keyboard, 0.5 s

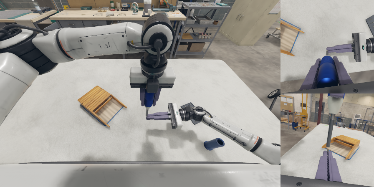R 45 492 218, -98 19 1, 1 0 100, 2. L 34 337 215, 0 100 0, 100 0 -1, 37. Base. Head 0 52. Camera 606, 0 79 62, 100 0 0

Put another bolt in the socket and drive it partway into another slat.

R> r1 x2 L> f9 w2 x37
